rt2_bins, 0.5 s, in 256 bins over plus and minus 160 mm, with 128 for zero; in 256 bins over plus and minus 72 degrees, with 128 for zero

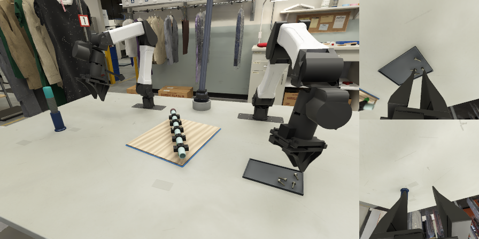R 312 -402 127, 40 -13 -91, 31 95 0, 61. L 476 398 51, 12 -13 -98, 81 59 1, 19. Camera 971 268 381, -84 -35 -41, -37 93 -4

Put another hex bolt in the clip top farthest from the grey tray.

0 128 128 128 128 128 128 46 142 123 122 123 125 184 202
